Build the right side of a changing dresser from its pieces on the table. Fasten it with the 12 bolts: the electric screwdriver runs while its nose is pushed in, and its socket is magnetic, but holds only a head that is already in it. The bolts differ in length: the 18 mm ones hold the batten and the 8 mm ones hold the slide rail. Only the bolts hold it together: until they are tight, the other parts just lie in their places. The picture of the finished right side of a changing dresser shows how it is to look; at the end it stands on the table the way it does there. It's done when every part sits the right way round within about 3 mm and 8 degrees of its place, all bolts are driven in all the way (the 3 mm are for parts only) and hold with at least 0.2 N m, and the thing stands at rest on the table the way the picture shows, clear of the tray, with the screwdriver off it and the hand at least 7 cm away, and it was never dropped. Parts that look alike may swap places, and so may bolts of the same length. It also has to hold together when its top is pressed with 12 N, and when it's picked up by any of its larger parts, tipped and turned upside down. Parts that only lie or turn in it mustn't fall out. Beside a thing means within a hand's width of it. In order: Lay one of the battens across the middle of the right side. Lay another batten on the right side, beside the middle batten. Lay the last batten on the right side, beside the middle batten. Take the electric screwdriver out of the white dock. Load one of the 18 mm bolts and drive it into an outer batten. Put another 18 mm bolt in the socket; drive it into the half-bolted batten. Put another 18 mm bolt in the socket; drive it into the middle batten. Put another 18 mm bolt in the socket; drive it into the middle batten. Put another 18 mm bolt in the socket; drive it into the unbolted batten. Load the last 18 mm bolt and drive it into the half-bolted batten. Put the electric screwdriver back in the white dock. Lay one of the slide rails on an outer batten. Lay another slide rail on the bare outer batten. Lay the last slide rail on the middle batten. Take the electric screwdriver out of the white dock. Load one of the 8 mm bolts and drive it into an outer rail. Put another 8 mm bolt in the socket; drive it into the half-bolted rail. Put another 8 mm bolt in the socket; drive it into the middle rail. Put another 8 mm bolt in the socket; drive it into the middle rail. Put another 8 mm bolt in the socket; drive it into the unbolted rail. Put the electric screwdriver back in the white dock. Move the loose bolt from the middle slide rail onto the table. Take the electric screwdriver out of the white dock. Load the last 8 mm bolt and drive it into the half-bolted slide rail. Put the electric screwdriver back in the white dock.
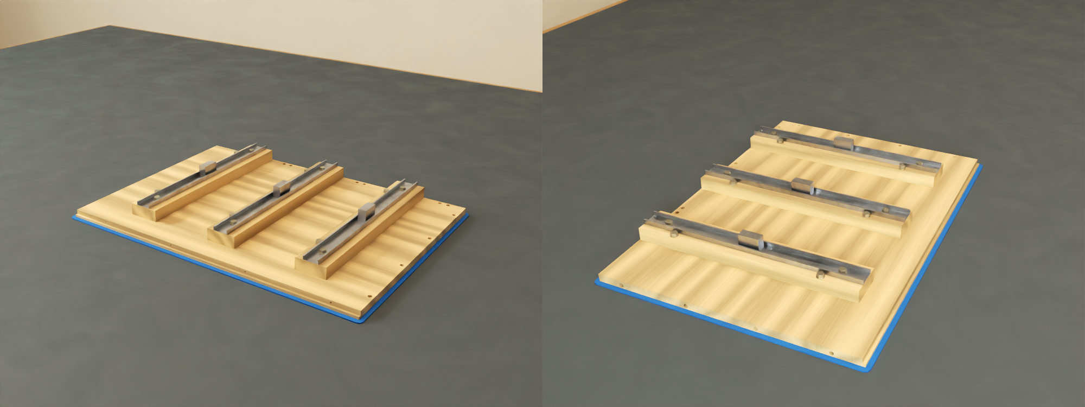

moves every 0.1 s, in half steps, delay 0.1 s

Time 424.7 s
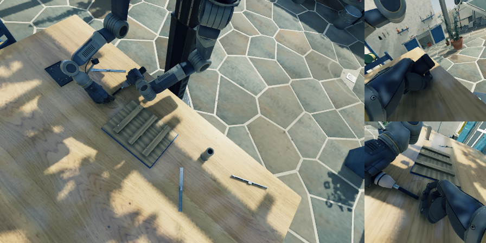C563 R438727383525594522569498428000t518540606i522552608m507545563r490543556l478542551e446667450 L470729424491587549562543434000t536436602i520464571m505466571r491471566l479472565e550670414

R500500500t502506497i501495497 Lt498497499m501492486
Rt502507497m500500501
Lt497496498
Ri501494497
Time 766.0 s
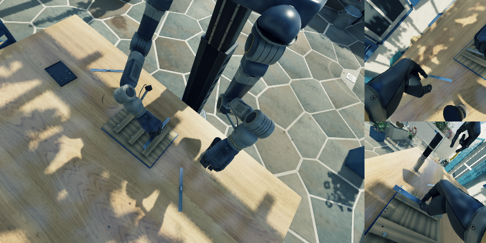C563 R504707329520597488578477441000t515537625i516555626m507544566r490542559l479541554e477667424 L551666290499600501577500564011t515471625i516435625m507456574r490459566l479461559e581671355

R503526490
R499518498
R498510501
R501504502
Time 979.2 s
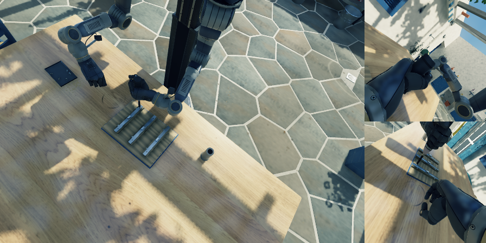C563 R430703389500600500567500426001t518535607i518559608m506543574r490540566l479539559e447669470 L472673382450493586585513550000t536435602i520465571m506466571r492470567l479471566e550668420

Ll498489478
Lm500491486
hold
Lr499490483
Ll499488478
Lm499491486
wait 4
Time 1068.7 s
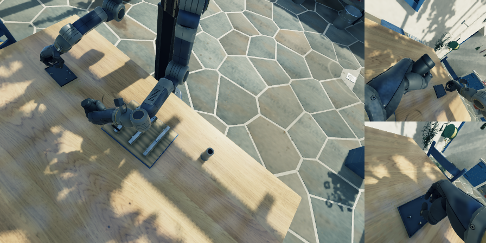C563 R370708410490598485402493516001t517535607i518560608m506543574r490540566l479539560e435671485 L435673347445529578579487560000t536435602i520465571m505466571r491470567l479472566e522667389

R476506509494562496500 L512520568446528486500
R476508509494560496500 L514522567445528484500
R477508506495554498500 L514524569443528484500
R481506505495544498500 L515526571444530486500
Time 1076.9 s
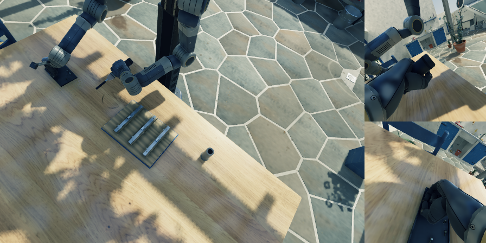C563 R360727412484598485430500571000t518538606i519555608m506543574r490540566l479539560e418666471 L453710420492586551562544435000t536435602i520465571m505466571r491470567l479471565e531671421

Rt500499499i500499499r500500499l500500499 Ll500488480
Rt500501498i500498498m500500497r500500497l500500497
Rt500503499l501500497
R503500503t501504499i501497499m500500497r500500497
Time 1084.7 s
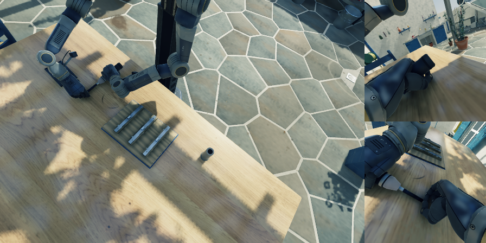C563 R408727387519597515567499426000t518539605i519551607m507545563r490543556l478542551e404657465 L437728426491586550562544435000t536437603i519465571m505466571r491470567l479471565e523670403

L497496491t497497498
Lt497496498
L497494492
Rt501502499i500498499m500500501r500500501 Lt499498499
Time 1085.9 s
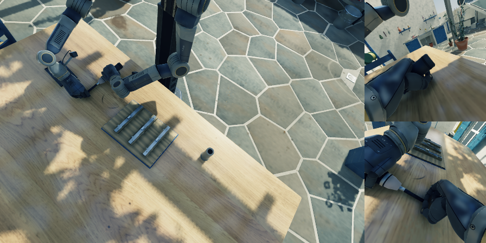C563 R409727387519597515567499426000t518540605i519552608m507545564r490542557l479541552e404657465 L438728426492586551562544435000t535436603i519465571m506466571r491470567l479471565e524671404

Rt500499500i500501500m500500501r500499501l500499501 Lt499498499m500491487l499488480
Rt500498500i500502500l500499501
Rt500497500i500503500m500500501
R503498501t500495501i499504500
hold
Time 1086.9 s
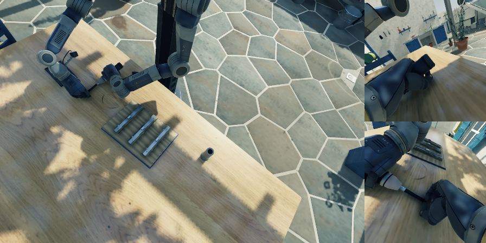C563 R409727388519597515567499426002t517534605i519557607m507544565r490542558l478541553e404657466 L438727426492586550562544435000t536437603i520465571m506466571r491470567l479471565e524671404

R503494501
R503480501 L506494504m499491487
R501468502t500502500i500502500m500500503r500500502l501499502e489496510 L510492511
R503460501m500500506r500499504l501499504 L516484514
R503456501m500500506 L519474517
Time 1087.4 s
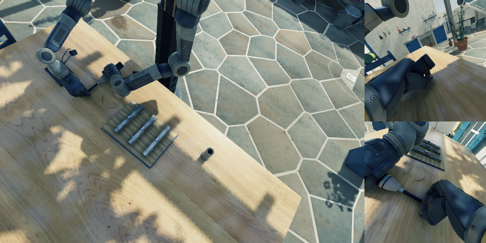C563 R409724388519597515567499426002t517534606i519558607m507544566r490542559l478540553e403657467 L439727427492586550562544435000t536437603i520465571m505466571r491470567l479471565e525671406

R503468501t500500501m500500505r500500504l500500503 L517468517
L516468515
Rm499500502r500500502l500500502 L511476507m500491487
R503498501r500500502 Lr499489486
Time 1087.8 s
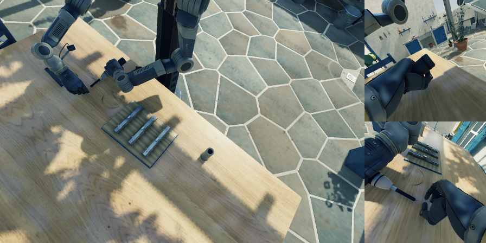C563 R409718388519597515567499426002t517535606i519559607m507544573r490541563l478540557e402657469 L443721431491586550562544435000t536437603i520465571m505466571r491470567l479471565e529672414

Rr500499502l501499502
Rm500500501 L501498502
Rl500500501
hold
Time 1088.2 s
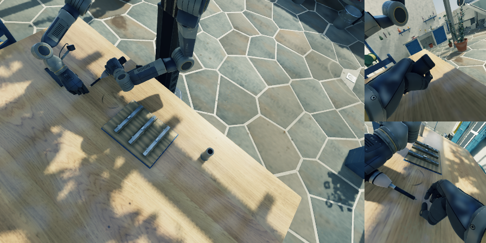C563 R409717388519597515567499426002t517534607i519559608m506544574r490540566l479539560e402657469 L443720431492586550562544435000t536437603i520465571m505466571r491470567l479471565e529672414

hold
hold
Ll500488480
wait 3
Ll499488480
hold
Lm501491487
hold
hold
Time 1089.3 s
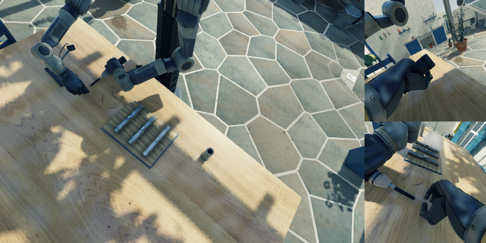C563 R409717388519597515567499426002t518534607i519559608m506544574r490540566l479539560e402657469 L443720431492586550562544435000t536437603i520465571m506466571r491470567l479471565e529672414

hold
Lm500491487
hold
hold
hold
hold
hold
hold
Ll498488481
hold
Lm499491487
hold
hold
hold
Ll499488481
Li502491485
Lm500491487
hold
hold
hold
hold
Ll499488480
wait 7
Lm501491487
hold
hold
Lr498489485
Lm500491487
Li501491485
hold
L506486498500498500500
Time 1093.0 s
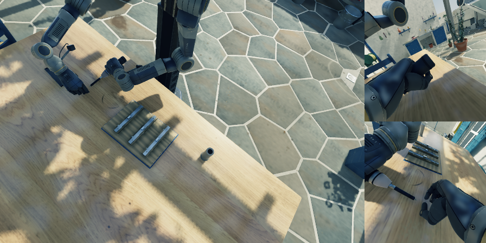C563 R409717388519597515567499426002t518534607i519559608m506544574r490540566l479539560e402657469 L443720431492586550562544435000t536437603i520465571m506466571r491470567l479471565e529672414

L508472493502496499500
L513452483510492498500r499489485
L520432472518486496500t498497498
R500494506499500503500 L525420463526482495500l500488480
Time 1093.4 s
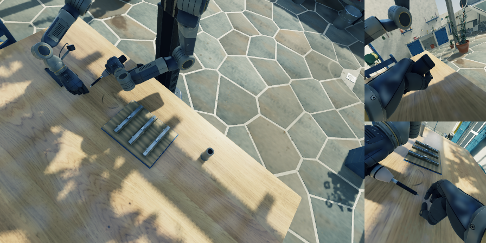C563 R409717388519597515567499426002t518534607i519559608m506544574r490540566l479539560e402657469 L444714429491584554565546439000t536437603i519465571m506466571r491470567l479471565e530671418

R498486513496500506500 L529414458531478493500t498496498
R498470524491500510500 L534414452533476492500t498498499m499491487
R498456537486500516500 L535416451534476494500t499498499
R497450544486500520500 L539418448536476493500
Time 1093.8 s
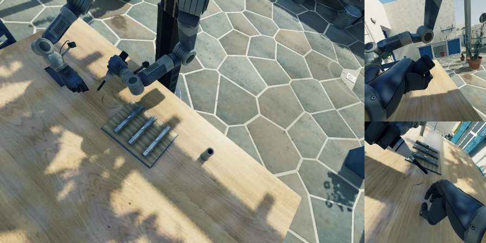C563 R408714390515598511567499426002t518535607i519559608m506544574r490540566l479539560e404659474 L450696420484570569576554463000t536436602i519465571m506466571r491470567l479471565e531671425

R497450546487500517500e529516557 L544422444535476492500l499488480
R498462535490500514500 L546426439535476492500
R497476522495500508500 L546430434535476492500i502491486
R500488511497500503500 L546434432533476492500m500491487
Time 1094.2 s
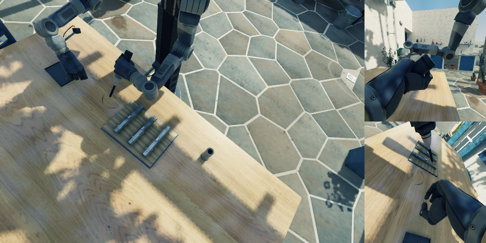C563 R407704399501600501567500426002t518535607i519559608m506544574r490540566l479539560e411663487 L459678408472551582583556494000t536437602i519465571m505466571r491470567l479471565e529670430

L548438432534476494500
L551444429536476493500r499489486
L554450427538474493500
L558460426540472492500
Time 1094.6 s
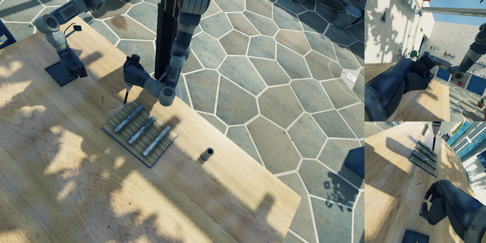C563 R407703400500600500567500426002t518535607i519559608m506544574r490540566l479539560e412663488 L469664393458529586584548525000t536437602i520465571m505466571r491470567l479471565e526670428

L561474423542472491500
L559498423542470491500l499488481
L553522430540470492500
L542542446531478493500
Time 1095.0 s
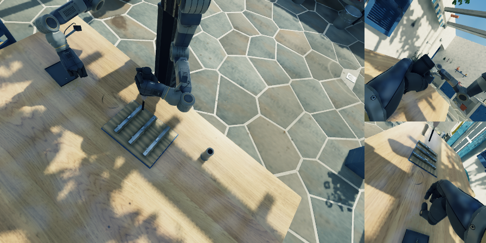C563 R407703400500600500567500426002t518535607i519559608m506544574r490540566l479539560e412663488 L481658375440506580577530556000t536437602i520465571m505466571r491470567l479471565e524671424

L529552462523484494500m501491487
L514548480511490496500
L504538494503496497500
L503526501r500489486
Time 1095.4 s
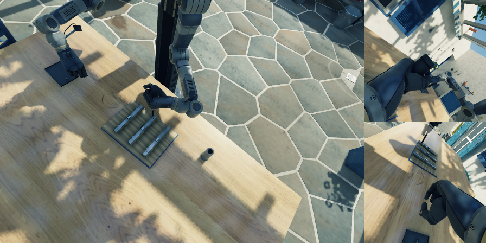C563 R407703400500600500567500426002t518535607i519559608m506544574r490540566l479539560e412663488 L487668366430493571570515570000t536437602i520465571m506466571r491470567l479471565e524671422

L501516502
L501506502
Lm500491487
Ll498488481
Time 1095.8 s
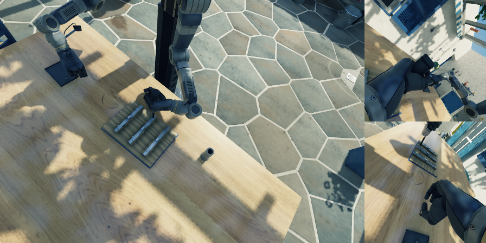C563 R407703400500600500567500426002t518535607i519559608m506544574r490540566l479539560e412663488 L487673366430493571570514570000t536437602i520465571m506466571r492470567l479471565e524671421

hold
Lr499489486
hold
hold
Ll499488481
Lm499491487
Lr498489485
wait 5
Ll499488480
Lm500491487
Lr499489486
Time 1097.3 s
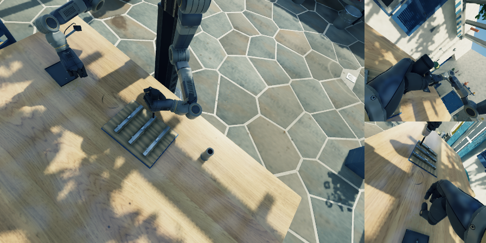C563 R407703400500600500567500426002t518535607i519559608m506544574r490540566l479539560e412663488 L487673366430493571570514570000t536437602i520465571m505466571r491470567l479471565e524671421

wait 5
Lm501491487
hold
hold
hold
hold
Ll500488480
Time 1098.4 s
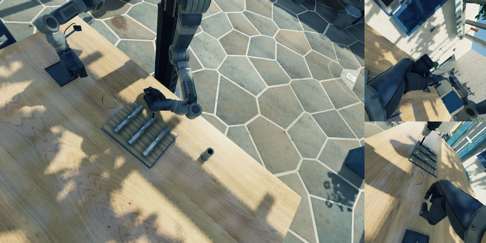C563 R407703400500600500567500426002t518535607i519559608m506544574r490540566l479539560e412663488 L487673366430493571570514570000t536437602i520465571m506466571r491470567l479471565e524671421

hold
Lm500491487r500489486
hold
Ll499488480
hold
hold
hold
Lm499491487r499489486
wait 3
Ll499488481
Lr498489485
hold
L501500502
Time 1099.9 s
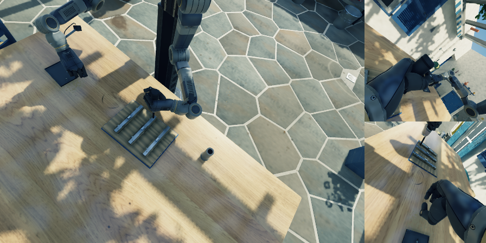C563 R407703400500600500567500426002t518535607i519559608m506544574r490540566l479539560e412663488 L487673366430493571570514570000t536437602i520465571m505466571r491470567l479471565e524671421

L501504504499500498500
L501506504m500491487
L501506504
L501506504l498488481
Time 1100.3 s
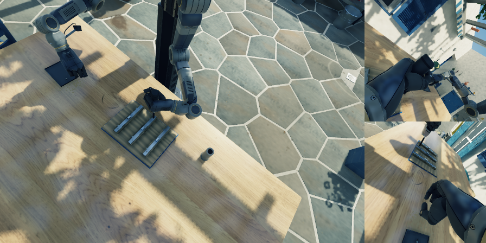C563 R407703400500600500567500426002t518535607i519559608m506544574r490540566l479539560e412663488 L487674366430493571570514570000t536437602i520465571m505466571r491470567l479471565e524671422

L501506504
L499506503r499489486
L498504501
L500504500m501490487l499488481
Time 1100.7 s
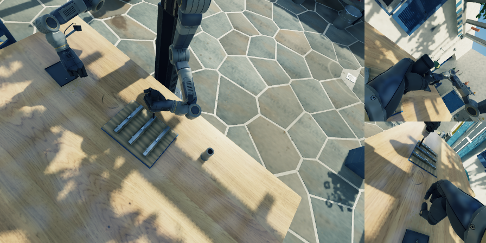C563 R407703400500600500567500426002t518535607i519559608m506544574r490540566l479539560e412663488 L487675366430494571570514570000t536437602i520465571m505466571r491470567l479472565e524671422

L500506500
hold
L503504501
hold
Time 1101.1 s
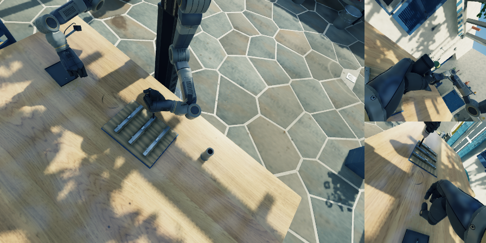C563 R407703400500600500567500426002t518535607i519559608m506544574r490540566l479539560e412663488 L487676366430494571570513570000t536437602i520465571m506466571r491470567l479471565e524671421

Lm500491487
hold
L501500502
hold
Lm499491487
Ll499488480
hold
hold
Li501491486
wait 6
L500500500
L498500501m500490487
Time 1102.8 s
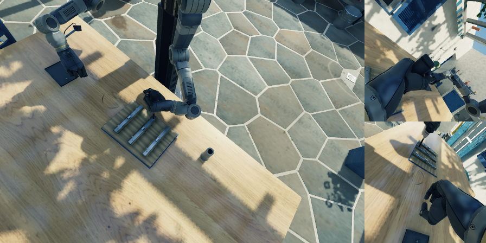C563 R407703400500600500567500426002t518535607i519559608m506544574r490540566l479539560e412663488 L487676366430494571570513570000t536437602i519465571m505466571r491470567l479471565e524671421

hold
L499500503r499489485
L497500503
L499500503
hold
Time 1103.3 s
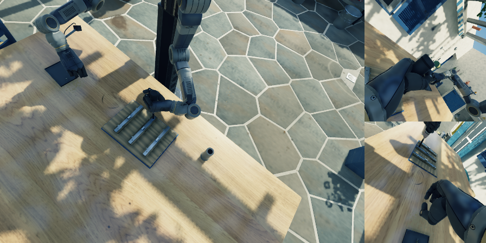C563 R407703400500600500567500426002t518535607i519559608m506544574r490540566l479539560e412663488 L486676366429495571570513570000t536437602i519465571m505466571r491470567l479471565e524671422

L503500501
hold
hold
Li502491486
hold
Lm501491487
hold
hold
hold
Lr499489486
hold
Lm500490487
hold
hold
hold
Lm499491487
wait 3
L501502502l500488481
L501506502
L501508502
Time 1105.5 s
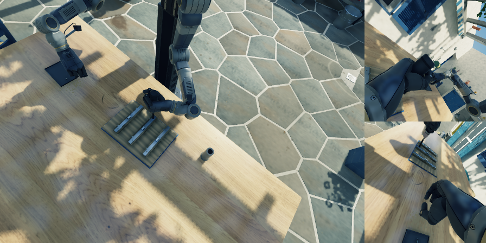C563 R407703400500600500567500426002t518535607i519559608m506544574r490540566l479539560e412663488 L486677367430495571570513570000t536437602i520465571m505466571r491470567l479471565e524671422

L499510503
hold
L501506502l499488481
hold
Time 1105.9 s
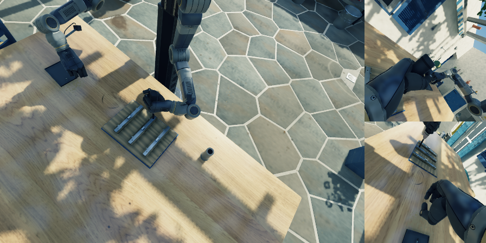C563 R407703400500600500567500426002t518535607i519559608m506544574r490540566l479539560e412663488 L486678367429496571570514570000t536437602i520465571m505466571r491470567l479471565e524671422

hold
hold
Lm500490487
Li501491486
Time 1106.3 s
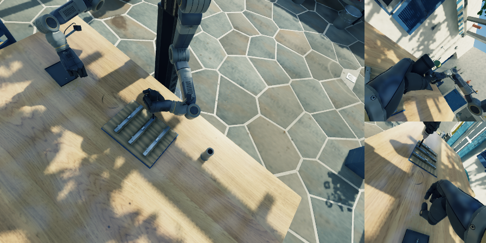C563 R407703400500600500567500426002t518535607i519559608m506544574r490540566l479539560e412663488 L486678367430497571570514570000t536437602i520465571m505466571r491470567l479471565e524671422

hold
L501506502l498488481
L501508502
hold
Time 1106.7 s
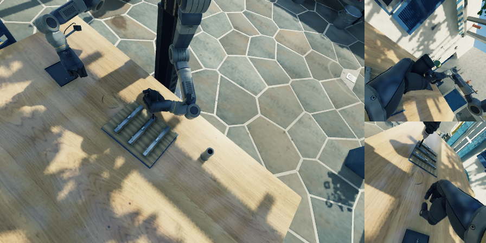C563 R407703400500600500567500426002t518535607i519559608m506544574r490540566l479539560e412663488 L486678367429497571570514570000t536437602i520465571m505466571r491470567l479471565e524671422

hold
L502508499
Ll499488481
hold
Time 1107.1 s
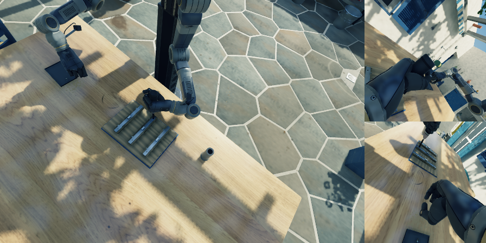C563 R407703400500600500567500426002t518535607i519559608m506544574r490540566l479539560e412663488 L486678367429497571570514570000t536437602i520465571m505466571r491470567l479471565e524671422

hold
hold
L500508500
hold
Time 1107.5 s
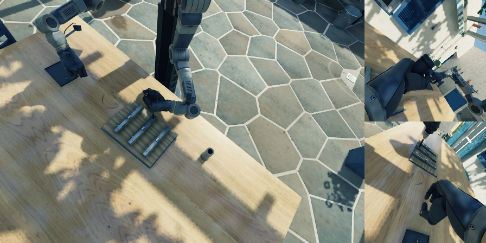C563 R407703400500600500567500426002t518535607i519559608m506544574r490540566l479539560e412663488 L486678367429497571570514570000t536437602i520465571m506466571r491470567l479471565e524671422

L502510499
hold
hold
hold
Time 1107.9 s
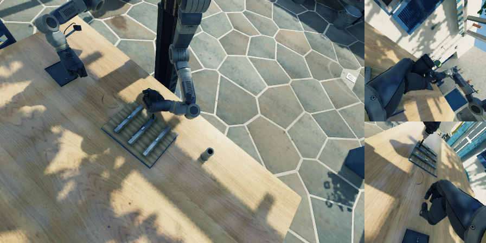C563 R407703400500600500567500426002t518535607i519559608m506544574r490540566l479539560e412663488 L486678367429498571570514570000t536437602i520465571m506466571r491470567l479471566e524671422

hold
Lr498489485
hold
hold
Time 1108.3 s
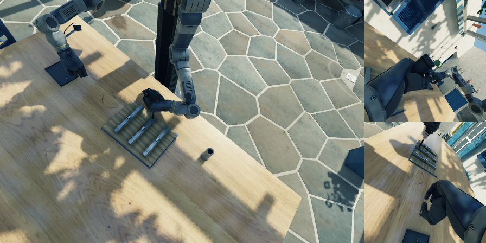C563 R407703400500600500567500426002t518535607i519559608m506544574r490540566l479539560e412663488 L486678367429498571570514570000t536437602i520465571m506466571r491470567l479471566e524671422

hold
L502510499l499488480
hold
hold
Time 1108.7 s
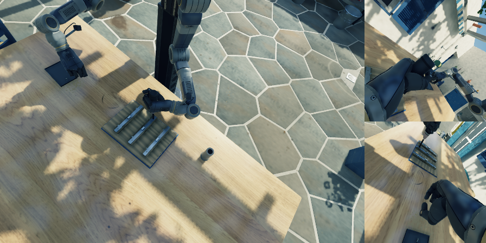C563 R407703400500600500567500426002t518535607i519559608m506544574r490540566l479539560e412663488 L486678367429498571570514570000t536437602i520465571m506466571r491470567l479471566e524671422

Lm500491487
hold
hold
hold
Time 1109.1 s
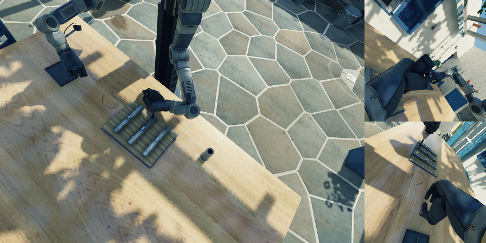C563 R407703400500600500567500426002t518535607i519559608m506544574r490540566l479539560e412663488 L486678367429498571570514570000t536437602i520465571m506466571r491470567l479471566e524671422

hold
L502508499
L502504499r499489485
L503502501
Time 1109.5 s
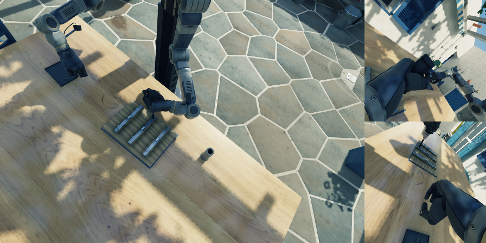C563 R407703400500600500567500426002t518535607i519559608m506544574r490540566l479539560e412663488 L486678367429498571570514570000t536437602i520465571m506466571r491470567l479471566e524671422

L503500501
L503504501i502491485l498488480
L501508504
L501510502
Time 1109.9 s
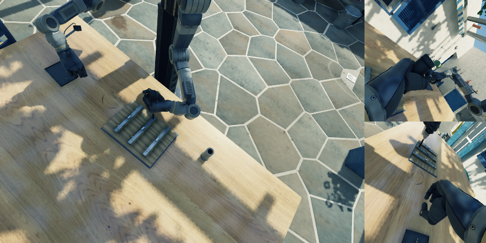C563 R407703400500600500567500426002t518535607i519559608m506544574r490540566l479539560e412663488 L486678367430497571570514570000t536437602i520465571m506466571r491470567l479471565e524671422

L501512502
Ll499488480
L502512499m499491487
hold
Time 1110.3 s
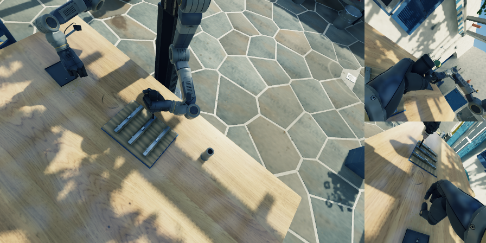C563 R407703400500600500567500426002t518535607i519559608m506544574r490540566l479539560e412663488 L486678367430498571570515570000t536437603i520465571m506466571r491470567l479471566e524671421

hold
hold
hold
hold
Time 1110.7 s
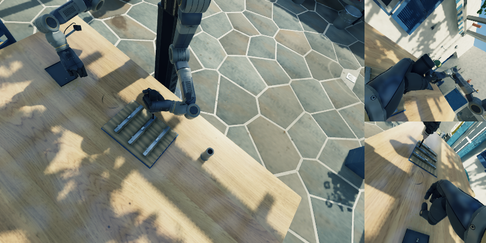C563 R407703400500600500567500426002t518535607i519559608m506544574r490540566l479539560e412663488 L486678367430498571570515570000t536437603i520465571m505466571r491470567l479471566e524671422

hold
Li501491485
Lr498489485
hold
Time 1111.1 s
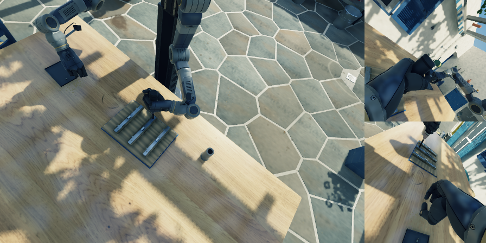C563 R407703400500600500567500426002t518535607i519559608m506544574r490540566l479539560e412663488 L486678367430498571570515570000t536437603i520465571m505466571r491470567l479471566e524671422

hold
hold
hold
Lt498497499
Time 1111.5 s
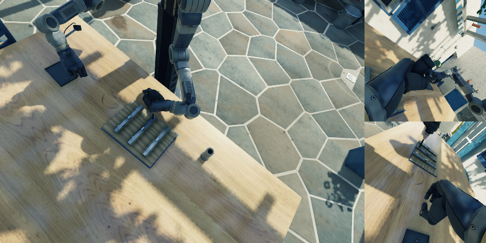C563 R407703400500600500567500426002t518535607i519559608m506544574r490540566l479539560e412663488 L486678367430498571570515570000t536437603i520465571m505466571r491471567l479471566e524671422

hold
L502508499
L504504499
L504500499
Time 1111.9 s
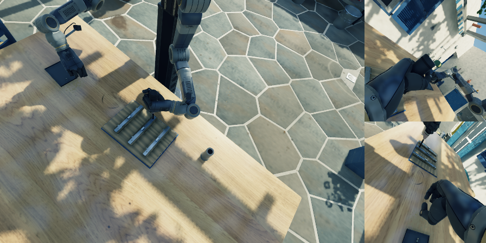C563 R407703400500600500567500426002t518535607i519559608m506544574r490540566l479539560e412663488 L486678367430498571570515570000t536437603i520465571m505466571r491471567l479471566e524671422

hold
L503506501
L501510502r499489485
L501514502
